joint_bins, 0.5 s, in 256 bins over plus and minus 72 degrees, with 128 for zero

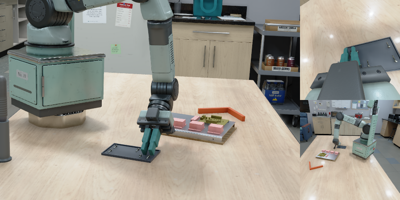R joints -17 68 11 109 81 -62 2, 460 10 28, 43 -66 -61, -88 -47 -11, 11. Camera 1439 -890 502, -71 66 -24, 67 74 4

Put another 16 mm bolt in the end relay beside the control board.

128 129 128 127 128 128 128 0
